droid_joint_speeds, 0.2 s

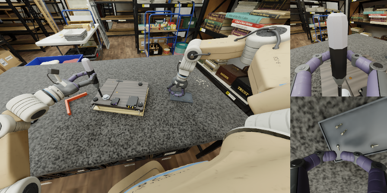R joints 117 58 -127 95 -67 9 -83, 415 -440 783, 9 3 -100, -87 -48 -9, 5, tips 0 -11 130, 0 11 131. L joints 44 -1 -6 87 -57 -24 123, 582 -9 990, 57 -82 -7, -82 -57 2, 25, tips 0 21 145, 0 -21 146. Torso joints 379. Base. Head -29 46. Camera 107 -42 1249, 61 -34 -72, -49 -87 0

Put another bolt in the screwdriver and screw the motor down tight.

[0.00, 0.00, 0.00, 0.01, 0.00, 0.00, 0.00, 0.96, 0.000, 0.000, 0.000, 0.000, 0.000, 0.000, 0.16, 0.00, 0.03, 0.08, -0.12, -0.11, 0.23, 0.92, 0.000, 0.000, 0.000, 0.000, 0.000, 0.000, 0.000, 0.000, 0.000, 0.00, 0.00, 0.00]
